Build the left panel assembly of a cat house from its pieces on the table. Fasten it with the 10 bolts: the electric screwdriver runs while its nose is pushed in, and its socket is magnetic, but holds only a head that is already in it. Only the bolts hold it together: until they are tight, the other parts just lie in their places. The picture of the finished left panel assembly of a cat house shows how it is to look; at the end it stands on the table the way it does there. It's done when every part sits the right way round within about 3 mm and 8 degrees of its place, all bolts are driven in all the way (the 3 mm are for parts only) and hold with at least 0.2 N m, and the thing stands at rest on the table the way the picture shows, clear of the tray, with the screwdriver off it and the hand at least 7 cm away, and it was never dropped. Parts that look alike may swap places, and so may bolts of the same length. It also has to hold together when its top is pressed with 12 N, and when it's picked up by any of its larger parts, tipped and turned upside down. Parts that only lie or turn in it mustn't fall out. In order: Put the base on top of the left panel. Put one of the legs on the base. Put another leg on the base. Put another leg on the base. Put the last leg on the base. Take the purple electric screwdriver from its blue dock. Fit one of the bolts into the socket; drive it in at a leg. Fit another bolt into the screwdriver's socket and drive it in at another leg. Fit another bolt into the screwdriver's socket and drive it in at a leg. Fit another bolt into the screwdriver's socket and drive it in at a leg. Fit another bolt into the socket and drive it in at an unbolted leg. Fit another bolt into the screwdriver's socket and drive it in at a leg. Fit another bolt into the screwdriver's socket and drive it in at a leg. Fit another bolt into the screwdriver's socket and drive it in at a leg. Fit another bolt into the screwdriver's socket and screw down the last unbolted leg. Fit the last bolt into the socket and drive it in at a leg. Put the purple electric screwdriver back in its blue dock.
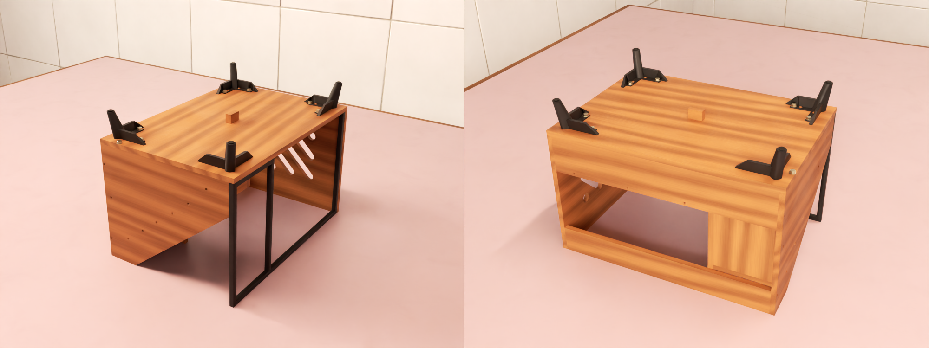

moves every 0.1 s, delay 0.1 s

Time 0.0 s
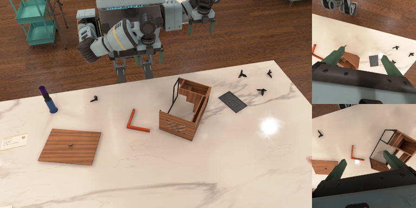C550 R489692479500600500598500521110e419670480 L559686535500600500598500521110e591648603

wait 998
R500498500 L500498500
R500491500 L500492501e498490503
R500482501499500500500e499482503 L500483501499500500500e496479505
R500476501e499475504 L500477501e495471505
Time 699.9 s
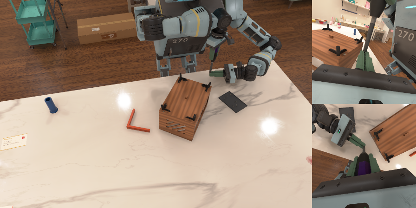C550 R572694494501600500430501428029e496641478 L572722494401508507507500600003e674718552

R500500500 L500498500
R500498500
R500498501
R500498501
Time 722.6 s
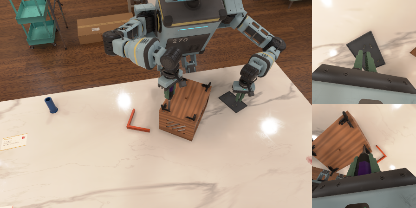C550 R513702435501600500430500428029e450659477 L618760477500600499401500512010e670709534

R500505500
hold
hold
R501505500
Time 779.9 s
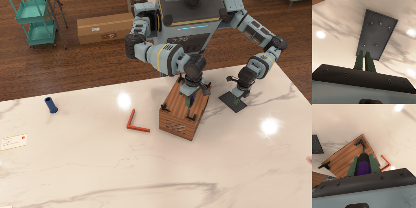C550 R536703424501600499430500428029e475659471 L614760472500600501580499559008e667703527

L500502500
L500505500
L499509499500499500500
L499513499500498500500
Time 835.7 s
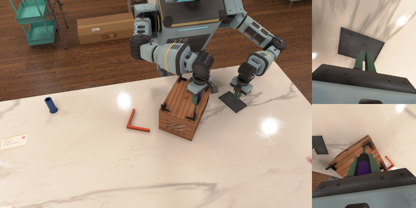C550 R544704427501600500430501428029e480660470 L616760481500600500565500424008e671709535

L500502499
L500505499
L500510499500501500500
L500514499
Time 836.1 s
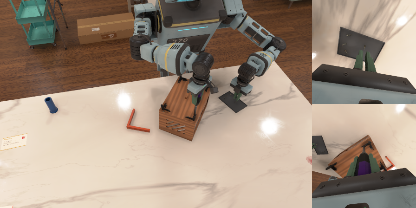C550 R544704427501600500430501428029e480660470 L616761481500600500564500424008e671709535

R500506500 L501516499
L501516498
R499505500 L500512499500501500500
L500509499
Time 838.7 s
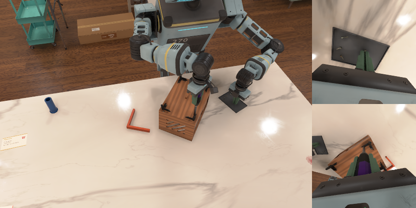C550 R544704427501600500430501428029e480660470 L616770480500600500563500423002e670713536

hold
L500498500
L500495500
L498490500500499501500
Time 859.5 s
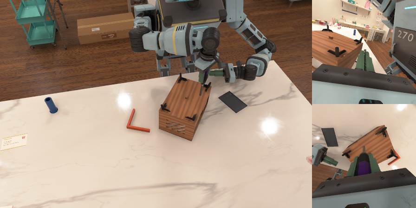C550 R554689453501600500430500428029e481650473 L572722494400507507507500600003e670726554

R518499546
R519498545
R519497545
R519497545
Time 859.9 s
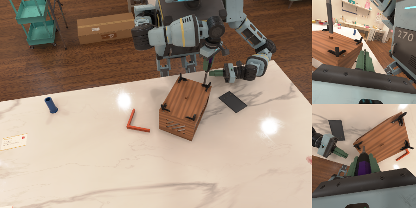C550 R561689470501600500430500428029e485648473 L572722494400507507507500600003e670726554

R518499543
R516501538
R512502529
R508503521
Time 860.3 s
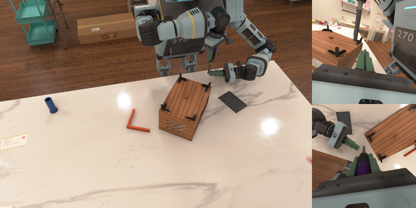C550 R569689490501600500430500428029e494645476 L572722495400507507507500600003e670726554

R504503511
R502503505
R501502501
hold
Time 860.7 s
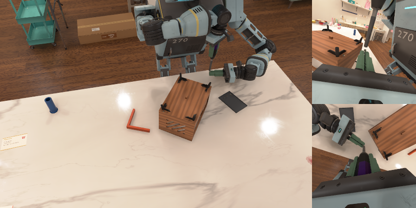C550 R571690495501600500430501428029e496645476 L572722494400507507507500600003e670726554

hold
hold
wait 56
R502500500
R502502501
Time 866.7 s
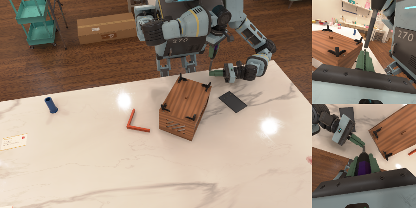C550 R571690495501600500430501428029e496645476 L572722494400507507507500600003e670726554

R502503501
R502504501
R502504500
R501505500
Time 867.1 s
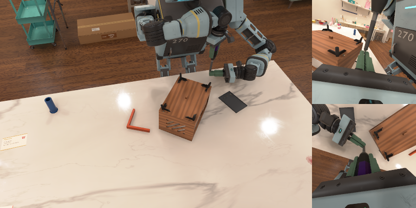C550 R572692495501600500430501428029e497646476 L572722494400507507507500600003e670726554

R501507500
R500506500
R500506500
hold
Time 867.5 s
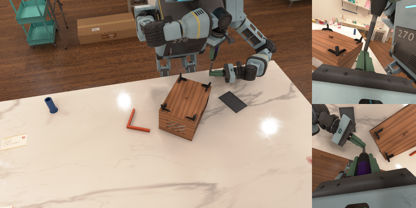C550 R572693495501600500430501428029e497647476 L572722495401508507507500600002e670726554

hold
hold
hold
hold
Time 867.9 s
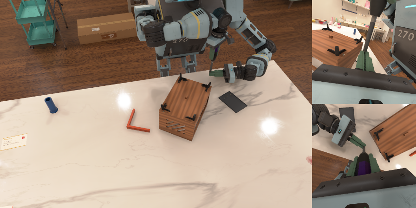C550 R572694495501600500430500428029e497647476 L572722495401508507507500600003e670726554

hold
R500501500
R501499500
R501498501501500500500
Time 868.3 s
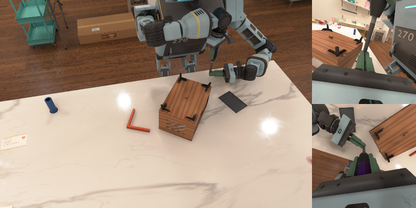C550 R572693495501600500431501428029e497647476 L572722495401508507507500600003e670726554

R501499501
R500499501
R500500501
hold
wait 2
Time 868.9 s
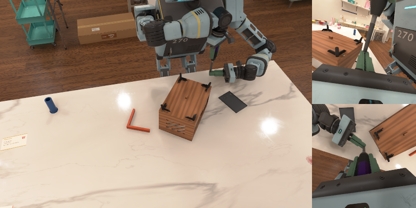C550 R572693495501600500430500428029e498646476 L572722495400507507507500600002e670726554

hold
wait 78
L500500500500499500507
hold
hold
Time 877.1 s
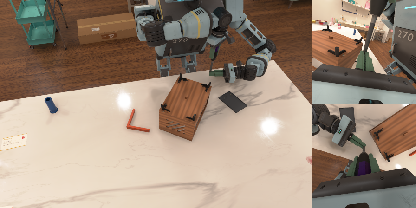C550 R572693495501600500431501428029e498646476 L572722494400507506506500600008e670726554

hold
R500499500
R500497500 L502500500
R500494500 L506500499
R499492498 L512502499497501498500
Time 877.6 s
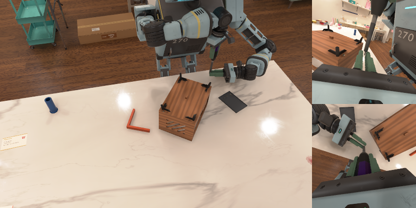C550 R572692495501600500430501428029e498646476 L572722494400507506506500600008e670726555

R498491494 L515505499493501495504
R496491486 L516509499487503491500e509487500
R493492477 L515514499481504486500
R490495467 L514518500475507482500
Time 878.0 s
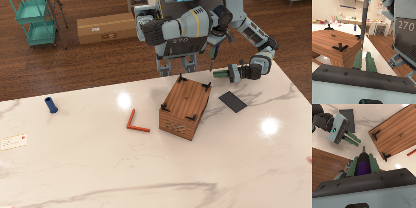C550 R571689491501600500431501428029e496645476 L579725494402518507510514599012e673722555

R487499461 L513520500471510479500
R487505461 L513522499470513477500
R489511466 L514522498471515477500
R491515476 L514521497473517477500
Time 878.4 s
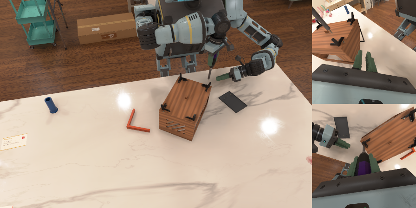C550 R566690475501600501430501428029e490648474 L584734494414551507534546582012e675717553

R494515487 L514520496475520477500
R498511494 L514520496476522477500
R500508498 L515521497478524476500
R500504500 L515520499481526476500
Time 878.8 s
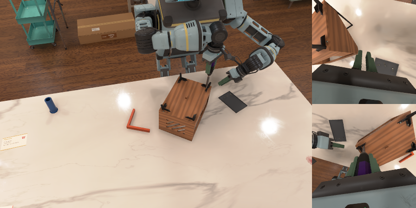C550 R564696469501600500430501428029e487653472 L591743492439579505572553546012e675713547

L515518499483528476500
L516518498486529476500e492492479
L517517498489529476500
L516515498492527478500
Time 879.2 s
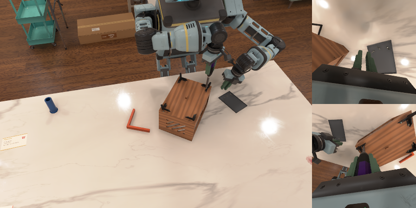C550 R564696469501600500430501428029e487653472 L599752491477597503597523493012e671710537

L513512499495523482500
L509508499497516486500
L505504499498510491500
L502502499499505496500
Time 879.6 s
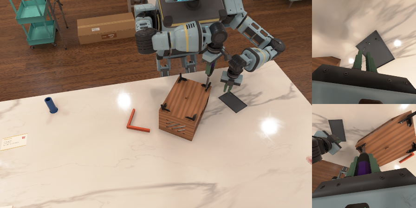C550 R564696469501600500430501428029e487653472 L603755491498600501595502468012e669709532

hold
hold
L500500501500500500500
hold
hold
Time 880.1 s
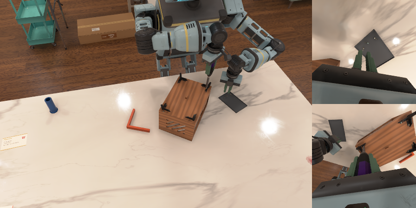C550 R564696469501600500430501428029e487653472 L603756491500600500594500465012e668709531

hold
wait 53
R500501498
R499503497
R499505498
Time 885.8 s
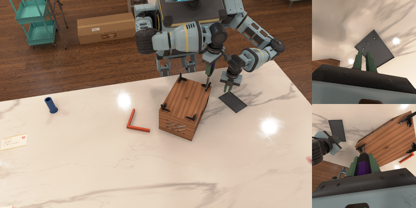C550 R564697469501600500430501428029e487653472 L603756491500600500594500465012e668709531

R499506499
R499506500
R500505500
R500503500
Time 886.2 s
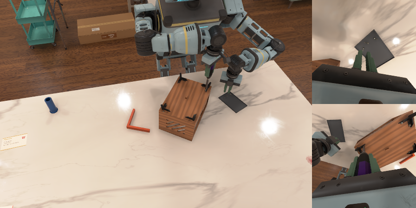C550 R564700468501600500431501428029e487655471 L603756491500600500594500465012e668709531

hold
R500500500
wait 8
R499500500
R499502500
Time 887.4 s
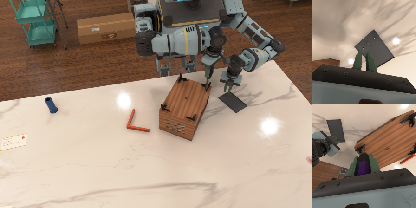C550 R564701468501600500430501428029e487655471 L603756491500600500594500465012e668709531

R500504500
R500505500
R500504500
R500504500
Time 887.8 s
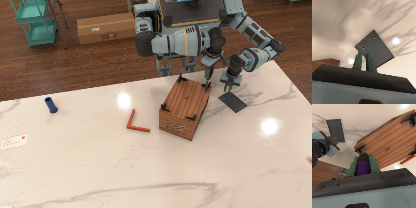C550 R564702468501600500430501428029e487656471 L603756491500600500594500465012e668709531

hold
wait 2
R500504500
hold
R500505499
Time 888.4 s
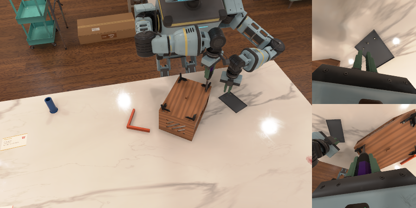C550 R564702468501600500430501428029e487656471 L603756491500600500594500465012e668709531

hold
hold
hold
hold
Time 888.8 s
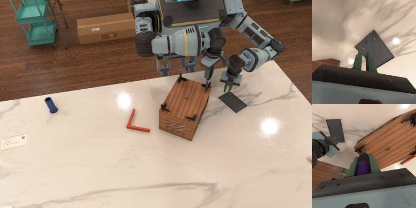C550 R564702468501600501430501428029e487657471 L603756491500600500594500465012e668709531

R500505500
hold
hold
hold
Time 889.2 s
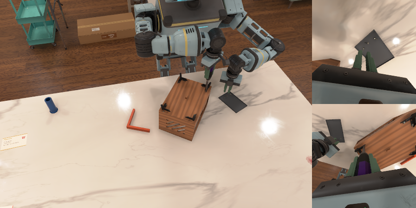C550 R564703468501600500430501428029e487657471 L603756491500600500594500465012e668709531

hold
R500505499
hold
hold
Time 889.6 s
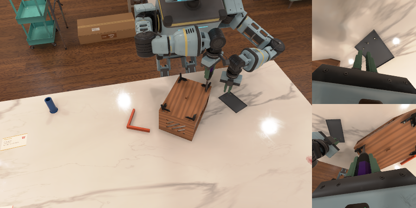C550 R564703468501600500431501428029e487657471 L603756491500600500594500465012e668709531

hold
hold
R500505500
hold
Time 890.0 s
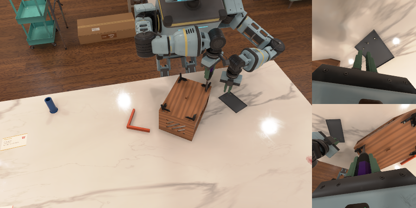C550 R564703468501600500430501428029e487657471 L603756491500600500594500465012e668709531

hold
hold
hold
hold
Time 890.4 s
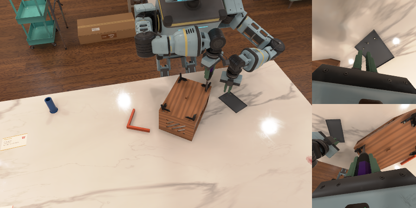C550 R564703468501600500430501428029e487657471 L603756491500600500594500465012e668709531

R500505499
hold
hold
hold
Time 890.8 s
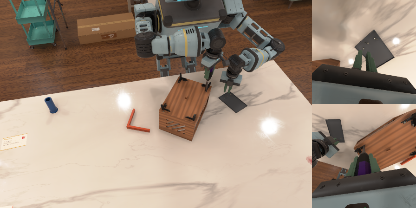C550 R564703468501600500430501428029e487657471 L603756491500600500594500465012e668709531

hold
R500505500
hold
hold
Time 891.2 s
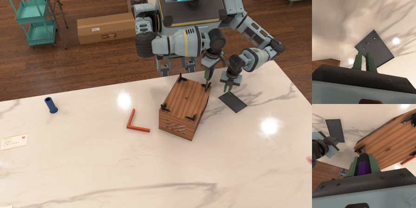C550 R564703468501600500431501428029e487657471 L603756491500600500594500465012e668709531

hold
hold
hold
hold
